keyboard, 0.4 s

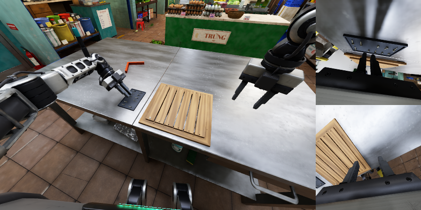R 295 258 251, 0 100 0, 77 0 -63, 54. L -157 387 422, 65 68 -34, 46 -1 89, 12. Base. Head 4 48. Camera 1189, 0 75 66, 100 0 0

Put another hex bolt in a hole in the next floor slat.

L> f5
